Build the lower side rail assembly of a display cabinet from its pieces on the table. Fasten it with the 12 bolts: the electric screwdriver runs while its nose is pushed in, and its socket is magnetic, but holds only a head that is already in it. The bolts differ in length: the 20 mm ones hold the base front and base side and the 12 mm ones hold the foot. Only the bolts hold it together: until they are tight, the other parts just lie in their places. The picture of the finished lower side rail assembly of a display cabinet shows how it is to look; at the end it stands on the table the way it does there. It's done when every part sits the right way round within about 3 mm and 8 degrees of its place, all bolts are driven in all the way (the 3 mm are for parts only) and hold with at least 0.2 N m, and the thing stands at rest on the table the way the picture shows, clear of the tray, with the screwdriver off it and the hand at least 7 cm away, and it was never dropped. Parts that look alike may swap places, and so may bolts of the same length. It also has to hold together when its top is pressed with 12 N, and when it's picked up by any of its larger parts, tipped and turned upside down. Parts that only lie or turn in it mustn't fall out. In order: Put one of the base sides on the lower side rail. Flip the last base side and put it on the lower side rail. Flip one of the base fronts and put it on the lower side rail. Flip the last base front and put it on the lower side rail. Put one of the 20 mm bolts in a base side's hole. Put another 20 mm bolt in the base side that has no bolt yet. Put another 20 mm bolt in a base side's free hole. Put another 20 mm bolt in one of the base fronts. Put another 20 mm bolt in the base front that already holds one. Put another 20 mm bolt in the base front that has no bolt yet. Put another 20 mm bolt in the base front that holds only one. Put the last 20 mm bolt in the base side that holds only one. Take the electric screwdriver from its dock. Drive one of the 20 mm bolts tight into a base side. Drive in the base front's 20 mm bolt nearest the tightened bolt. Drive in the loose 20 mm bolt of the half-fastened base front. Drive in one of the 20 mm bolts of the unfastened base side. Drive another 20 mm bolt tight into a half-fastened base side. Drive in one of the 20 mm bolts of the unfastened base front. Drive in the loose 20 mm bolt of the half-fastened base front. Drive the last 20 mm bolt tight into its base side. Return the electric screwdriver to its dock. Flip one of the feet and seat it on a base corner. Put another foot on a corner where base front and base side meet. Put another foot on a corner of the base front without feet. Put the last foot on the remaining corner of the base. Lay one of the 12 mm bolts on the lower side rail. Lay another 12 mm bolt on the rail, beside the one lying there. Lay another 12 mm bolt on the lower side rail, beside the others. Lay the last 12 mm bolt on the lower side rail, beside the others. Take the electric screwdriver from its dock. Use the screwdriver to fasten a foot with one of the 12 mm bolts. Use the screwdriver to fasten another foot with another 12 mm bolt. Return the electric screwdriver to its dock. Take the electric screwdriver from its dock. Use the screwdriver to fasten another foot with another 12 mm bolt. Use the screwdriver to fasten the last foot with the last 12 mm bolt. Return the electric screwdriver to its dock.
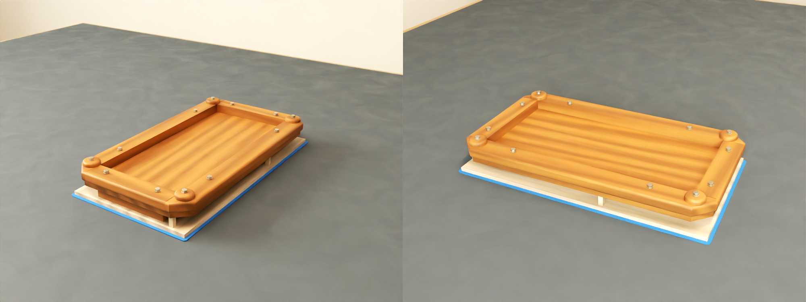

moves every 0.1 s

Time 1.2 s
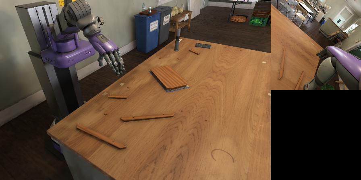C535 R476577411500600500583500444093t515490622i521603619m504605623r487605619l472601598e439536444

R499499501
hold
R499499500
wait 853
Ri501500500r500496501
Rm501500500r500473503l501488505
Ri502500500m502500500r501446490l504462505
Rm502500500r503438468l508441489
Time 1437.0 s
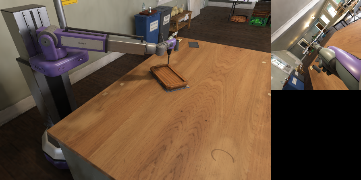C535 R563611588490503599599501510000t564596580i522534571m505532574r489532574l472543577e516608535

hold
hold
hold
hold
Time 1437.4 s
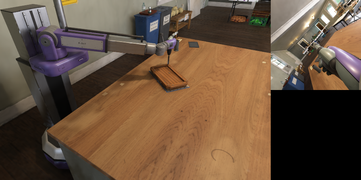C535 R563611588490503599599501510000t564596580i522534571m505532574r489532574l472543577e516608535

hold
hold
hold
hold
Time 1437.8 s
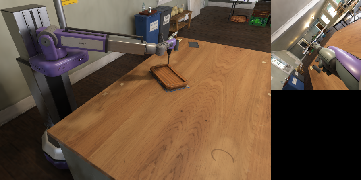C535 R563611588490503599599501510000t564596580i522534571m505532574r489532574l472543577e516608535

hold
hold
hold
hold
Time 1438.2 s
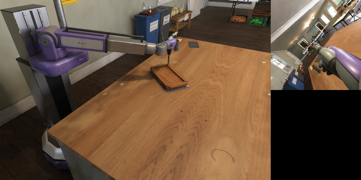C535 R563611588490503599599501510000t564596580i522534571m505532574r489532574l472543577e516608535

hold
hold
hold
hold
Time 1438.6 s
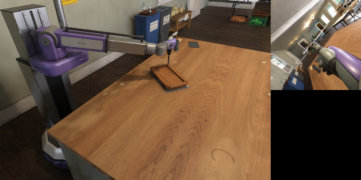C535 R563611588490503599599501510000t564596580i522534571m505532574r489532574l472543577e516608535

hold
hold
hold
hold
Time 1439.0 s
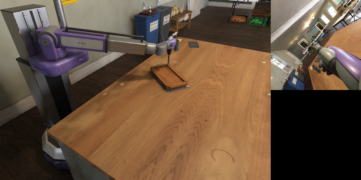C535 R563611588490503599599501510000t564596580i522534571m505532574r489532574l472543577e516608535

hold
hold
hold
hold
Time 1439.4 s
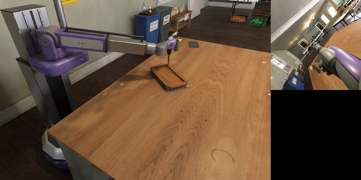C535 R563611588490503599599501510000t564596580i522534571m505532574r489532574l472543577e516608535

hold
hold
hold
hold
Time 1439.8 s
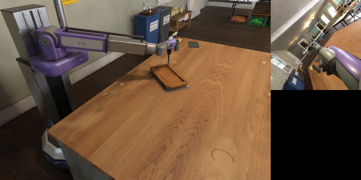C535 R563611588490503599599501510000t564596580i522534571m505532574r489532574l472543577e516608535

hold
hold
hold
hold
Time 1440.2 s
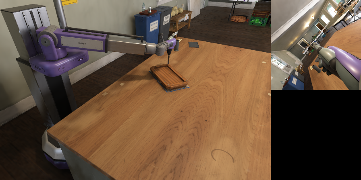C535 R563611588490503599599501510000t564596580i522534571m505532574r489532574l472543577e516608535

hold
hold
hold
hold
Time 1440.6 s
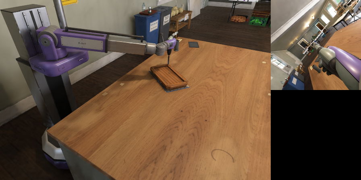C535 R563611588490503599599501510000t564596580i522534571m505532574r489532574l472543577e516608535

hold
hold
hold
hold
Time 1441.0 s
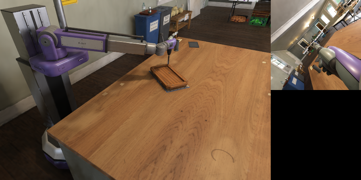C535 R563611588490503599599501510000t564596580i522534571m505532574r489532574l472543577e516608535

hold
hold
hold
hold
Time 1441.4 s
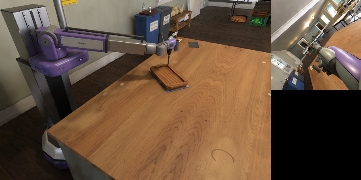C535 R563611588490503599599501510000t564596580i522534571m505532574r489532574l472543577e516608535

hold
hold
hold
hold
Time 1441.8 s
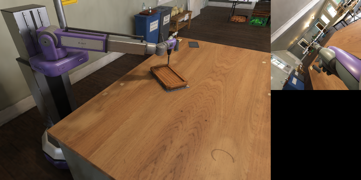C535 R563611588490503599599501510000t564596580i522534571m505532574r489532574l472543577e516608535

hold
hold
hold
hold
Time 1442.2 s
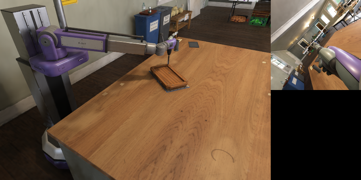C535 R563611588490503599599501510000t564596580i522534571m505532574r489532574l472543577e516608535

hold
hold
hold
hold
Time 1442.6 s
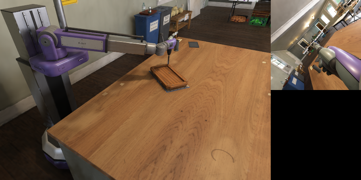C535 R563611588490503599599501510000t564596580i522534571m505532574r489532574l472543577e516608535

hold
hold
hold
hold
